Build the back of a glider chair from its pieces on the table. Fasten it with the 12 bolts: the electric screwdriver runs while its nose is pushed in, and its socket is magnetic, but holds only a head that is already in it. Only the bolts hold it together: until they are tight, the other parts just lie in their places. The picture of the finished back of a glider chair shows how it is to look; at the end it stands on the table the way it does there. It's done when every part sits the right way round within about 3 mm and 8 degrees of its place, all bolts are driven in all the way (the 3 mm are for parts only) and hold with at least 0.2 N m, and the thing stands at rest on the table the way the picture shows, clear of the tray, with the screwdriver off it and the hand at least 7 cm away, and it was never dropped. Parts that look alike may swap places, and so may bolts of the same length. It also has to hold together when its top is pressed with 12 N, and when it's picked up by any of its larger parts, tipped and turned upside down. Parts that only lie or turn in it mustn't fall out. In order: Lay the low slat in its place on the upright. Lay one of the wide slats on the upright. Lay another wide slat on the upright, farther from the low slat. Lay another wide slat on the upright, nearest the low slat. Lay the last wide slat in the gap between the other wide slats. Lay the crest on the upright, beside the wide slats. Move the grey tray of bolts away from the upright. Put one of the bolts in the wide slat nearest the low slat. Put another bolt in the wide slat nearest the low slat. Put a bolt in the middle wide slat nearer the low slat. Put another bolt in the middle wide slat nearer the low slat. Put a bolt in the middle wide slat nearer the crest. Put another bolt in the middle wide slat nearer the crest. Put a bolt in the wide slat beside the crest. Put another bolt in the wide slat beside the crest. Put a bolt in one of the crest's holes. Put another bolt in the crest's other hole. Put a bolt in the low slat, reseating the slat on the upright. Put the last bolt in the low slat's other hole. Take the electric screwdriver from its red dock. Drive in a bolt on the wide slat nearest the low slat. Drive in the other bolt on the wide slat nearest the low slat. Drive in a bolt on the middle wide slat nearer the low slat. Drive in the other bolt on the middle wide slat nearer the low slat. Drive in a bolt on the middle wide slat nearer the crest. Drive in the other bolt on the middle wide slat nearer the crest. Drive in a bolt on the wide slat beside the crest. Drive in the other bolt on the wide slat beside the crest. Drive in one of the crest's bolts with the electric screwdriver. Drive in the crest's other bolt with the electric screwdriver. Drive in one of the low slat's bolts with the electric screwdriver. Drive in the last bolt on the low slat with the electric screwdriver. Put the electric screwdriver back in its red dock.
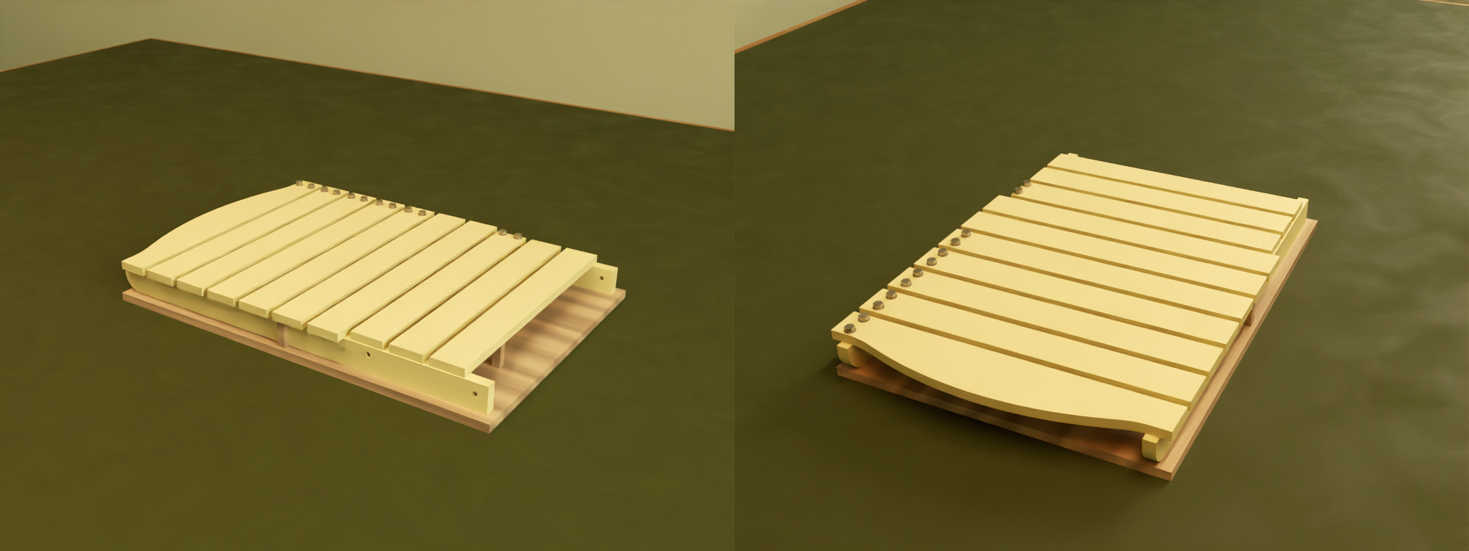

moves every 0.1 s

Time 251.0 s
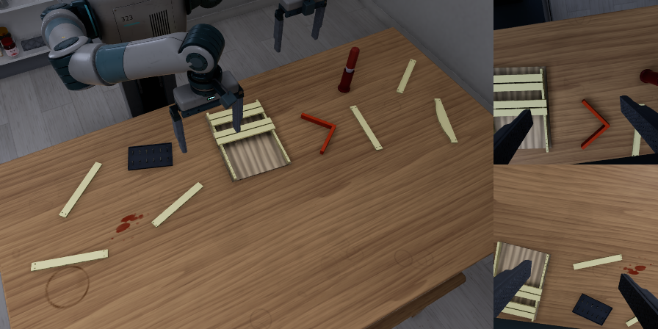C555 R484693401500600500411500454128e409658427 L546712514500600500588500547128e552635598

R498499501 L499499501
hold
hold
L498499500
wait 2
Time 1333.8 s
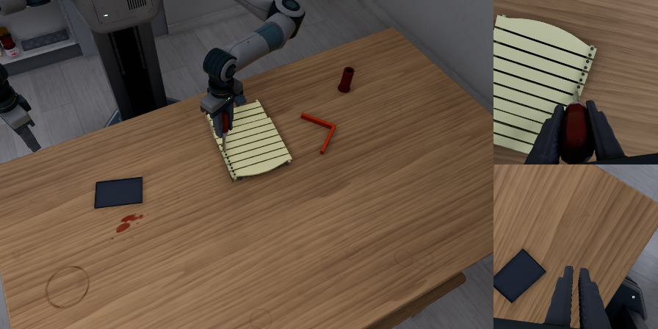C555 R357731421500600501426500567010e277661450 L489749451501600499433500426032e535694522

L501500500
hold
hold
L500500502
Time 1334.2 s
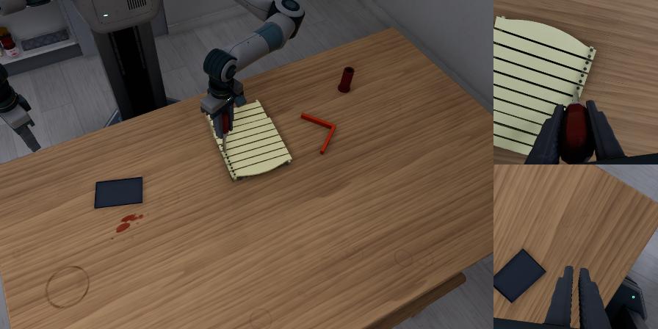C555 R357731421500600501426500567010e277661450 L489749451501600498433500426032e535694522

hold
L500500501
hold
L501500501
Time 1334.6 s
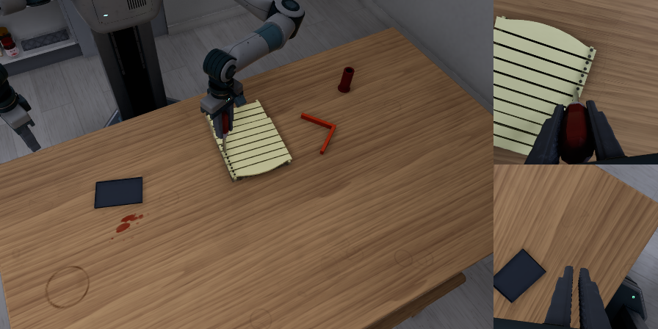C555 R357731421500600501426500567010e277661450 L489749451502600498433500426032e535694522

hold
L501500502
L500500502
hold
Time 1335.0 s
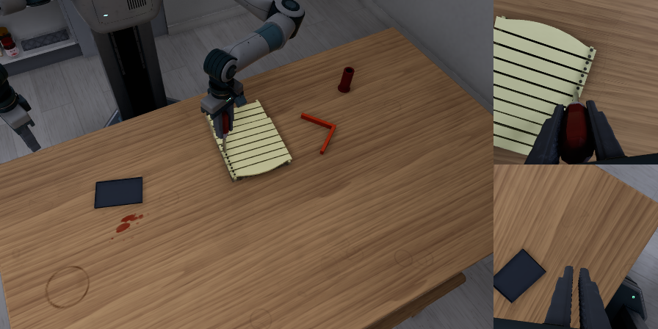C555 R357731421500600501426500567010e277661450 L489749451501600498433500426032e535694522

hold
L500499501
hold
hold
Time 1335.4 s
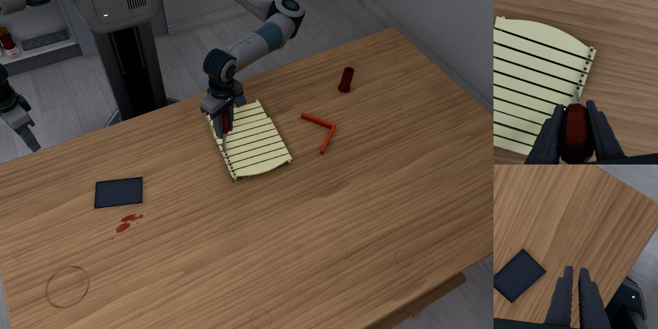C555 R357731421500600501426500567010e277661450 L489749451502600498433500426032e535694522

L500500501
hold
hold
L500499502
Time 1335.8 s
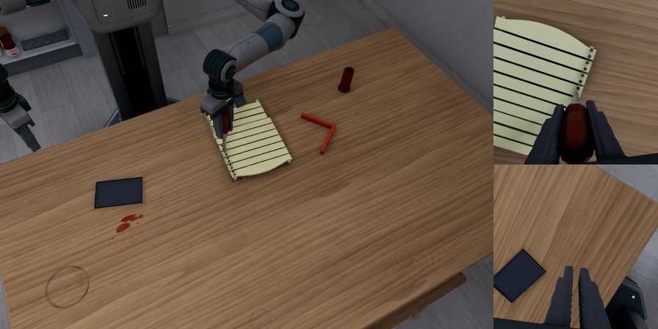C555 R357731421500600501426500567010e277661450 L489749451502600499433500426032e535694522

L499498502500500500500
hold
L500498501
hold
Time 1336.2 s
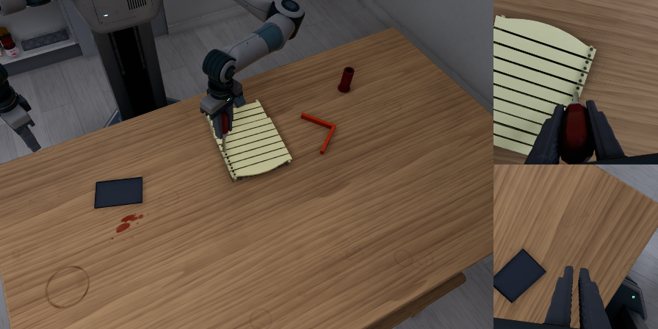C555 R357731421500600501426500567010e277661450 L488749451502600499433500426032e535694522

hold
hold
Le497508498
hold
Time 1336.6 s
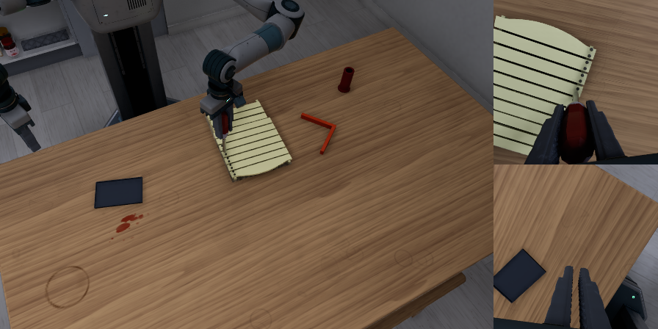C555 R357731421500600501426500567010e277661450 L489749451502600499433500426032e535695522

hold
hold
hold
hold
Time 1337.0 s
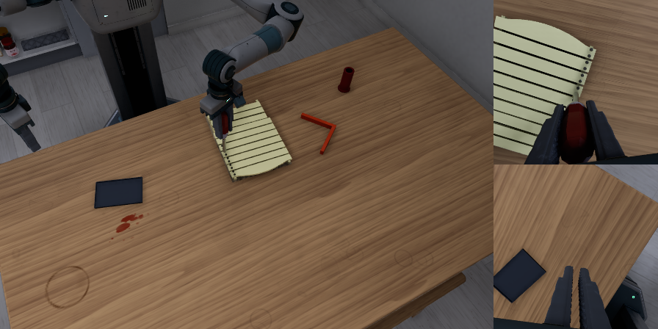C555 R357731421500600501426500567010e277661450 L489749451502600499433500426032e534696522

hold
hold
hold
hold
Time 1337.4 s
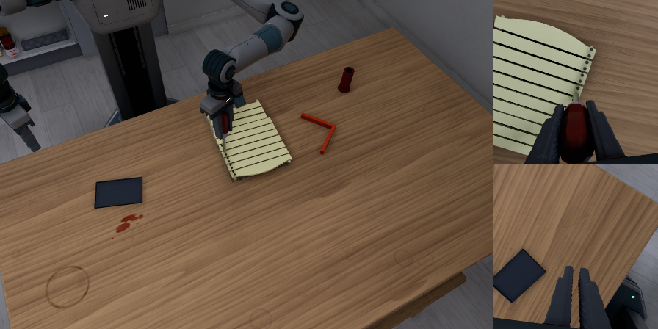C555 R357731421500600501426500567010e277661450 L489749451502600499433500426032e534696522

hold
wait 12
L500500501
L500502501
L500503501
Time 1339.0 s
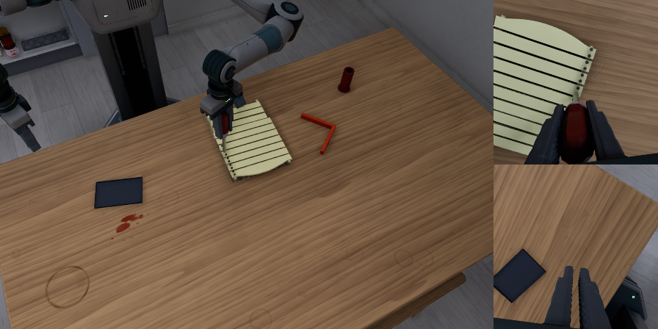C555 R357731421500600501426500567010e277661450 L489749451502600499433500426032e534696522

L500504501
hold
R501499501
hold
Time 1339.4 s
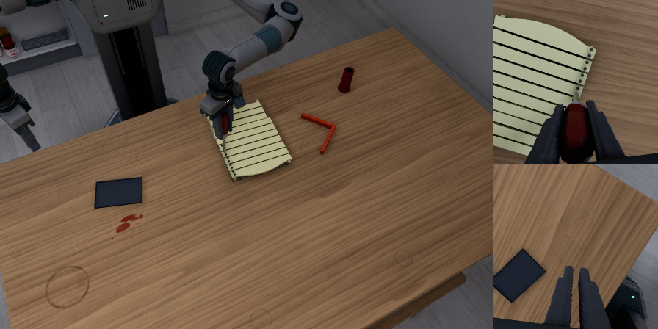C555 R357731421500600501426500567010e277661450 L488750451502600499433501425032e534697521

L500503502
hold
hold
L501503501
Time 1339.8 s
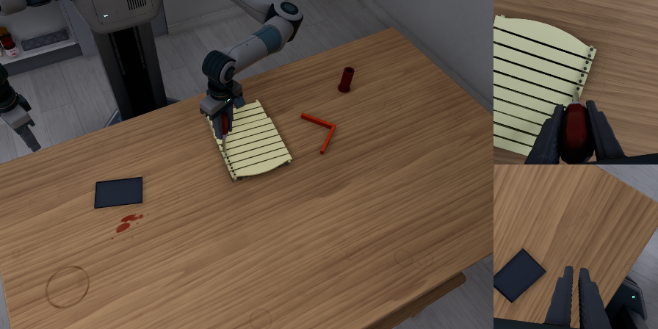C555 R357731421500600501426500567010e277661450 L488750451502600499433501426032e534697522

hold
hold
L500503501
hold
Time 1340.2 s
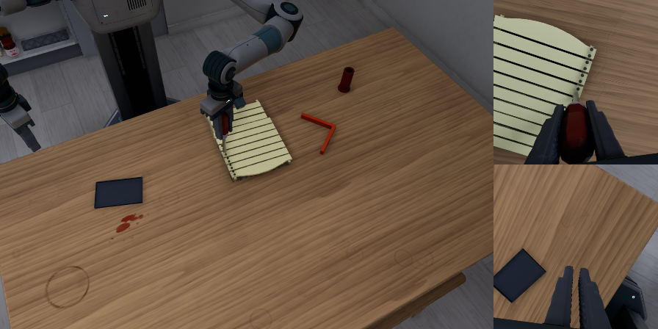C555 R357731421500600501426500567010e277661450 L489750451502600499433501425032e534697522

hold
L500503502
hold
hold
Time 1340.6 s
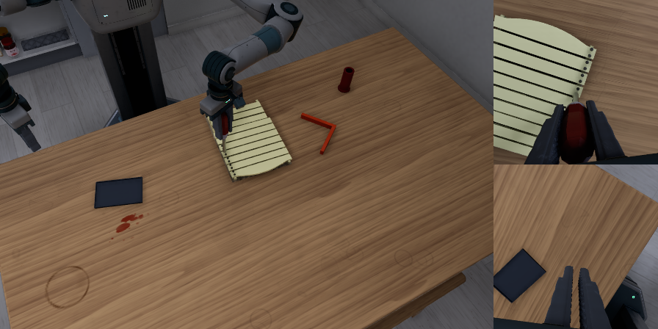C555 R357731421500600501426500567010e277661450 L488750451502600499433501425032e534697522

hold
L500504501
hold
L500503501
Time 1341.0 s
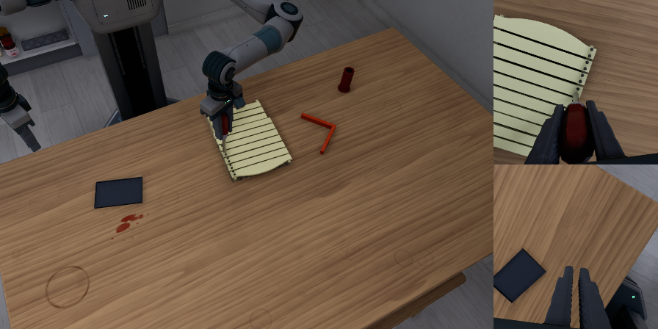C555 R357731421500600501426500567010e277661450 L488750451502600499433501425032e534697522

hold
hold
L500503502
L500504502
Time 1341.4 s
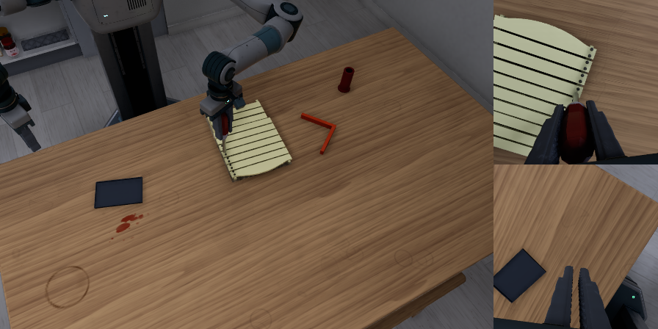C555 R357731421500600501426500567010e277661450 L488750451502600499433501425032e534697522

hold
L500503501
hold
L500503501
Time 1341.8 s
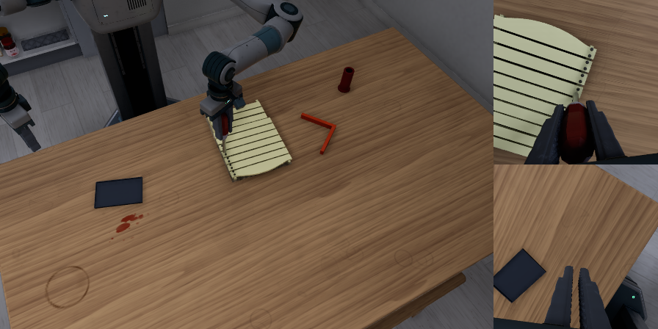C555 R357731421500600501426500567010e277661450 L488751451502600499433501425032e534697522

hold
hold
hold
hold
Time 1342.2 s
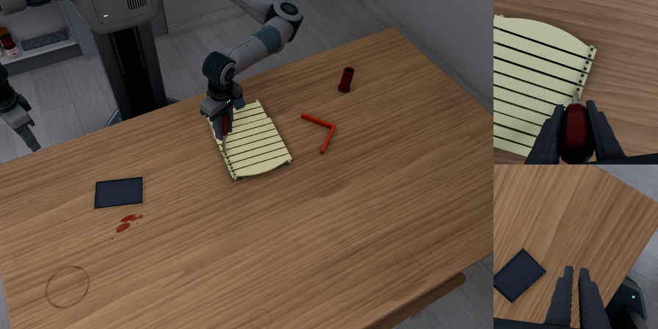C555 R357731421500600501426500567010e277661450 L488751451502600499433501425032e534697521

L500504502
hold
L500503502
hold
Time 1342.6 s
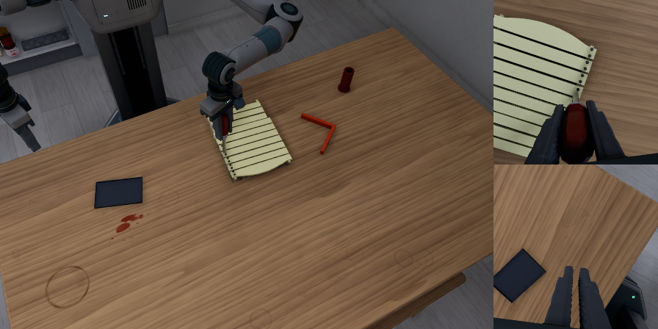C555 R357731421500600501426500567010e277661450 L488751451502600499433501425032e534697522

hold
L500503501
hold
hold
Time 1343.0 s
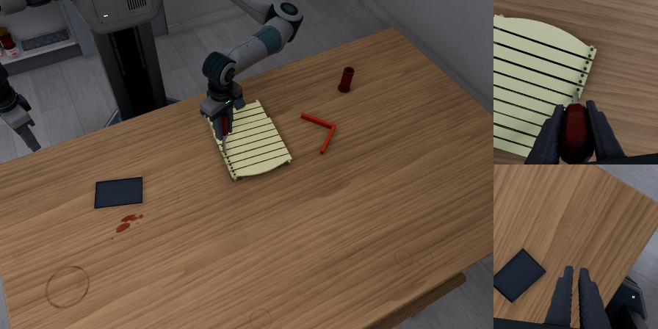C555 R357731421500600501426500567010e277661450 L488751451502600499433501425032e534697522

hold
L500503502
hold
L500504502
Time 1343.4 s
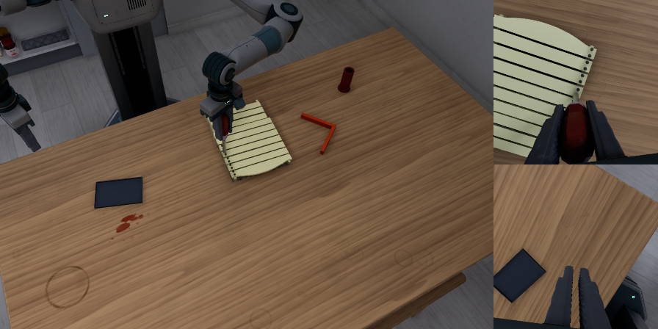C555 R357731421500600501426500567010e277661450 L488751451502600499433501425032e534697522

hold
L500503501
hold
hold
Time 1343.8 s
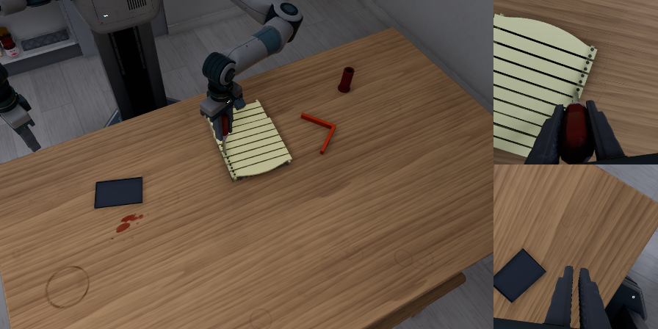C555 R357731421500600501426500567010e277661450 L489751451502600499434501425032e534697522

L500503502
hold
hold
L500504501
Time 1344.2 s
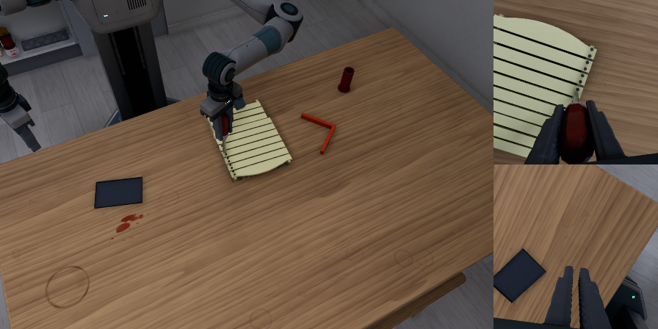C555 R357731421500600501426500567010e277661450 L489751451502600499433501425032e534697522

hold
L500503501
hold
hold
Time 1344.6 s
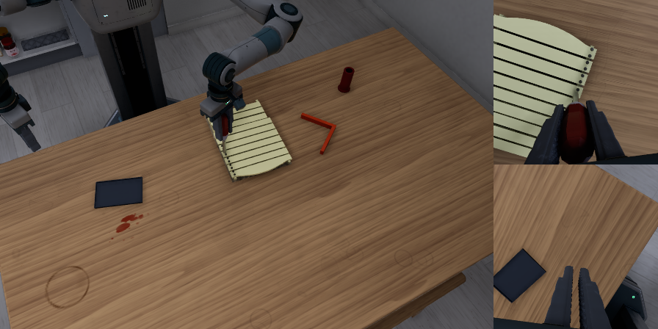C555 R357731421500600501426500567010e277661450 L489751451502600499433501425032e534697522

hold
L500504502
hold
hold
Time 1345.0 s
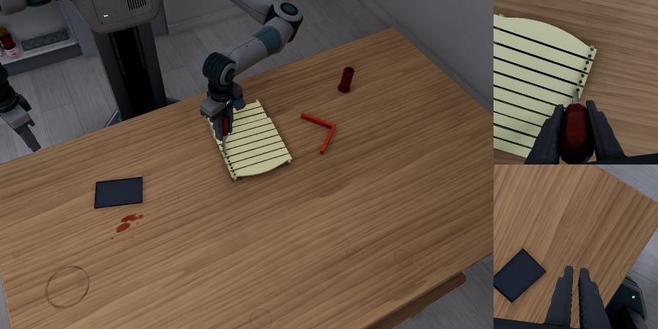C555 R357731421500600501426500567010e277661450 L489751451502600499433501425032e534698522

hold
L500503501
hold
hold
Le497513501
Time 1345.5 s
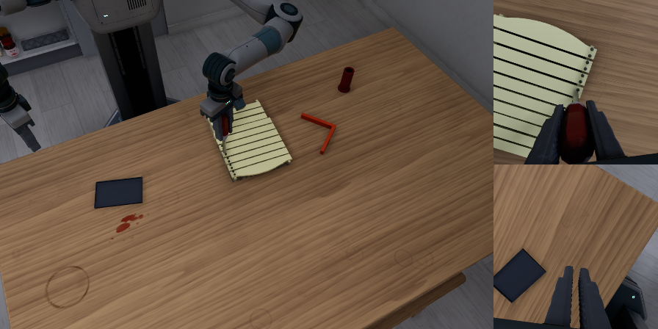C555 R357731421500600501426500567010e277661450 L489751451502600499433501425032e534697522

hold
hold
hold
hold
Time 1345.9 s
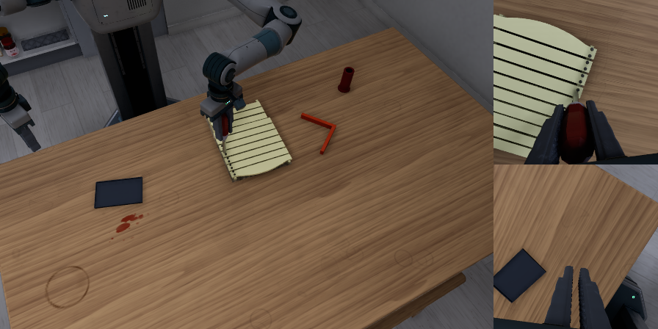C555 R357731421500600501426500567010e277661450 L489751451502600499433501425032e533700522

hold
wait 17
L500502502
L500501502e501497500
L501500502498501501500
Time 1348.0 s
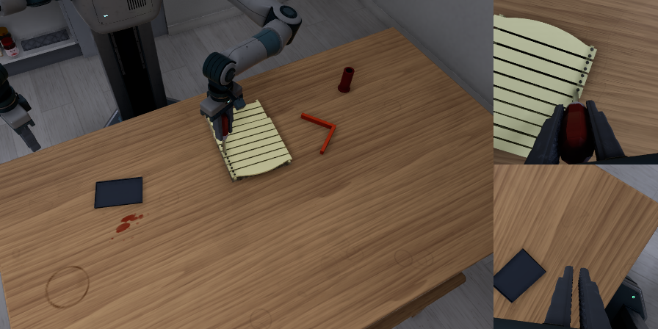C555 R357731421500600501426500567010e277661450 L489751451502600499433501425032e534700522

L503500504496501503500e511494512
L506500507493500506500
L509501510489500510500
L510502512487500512500
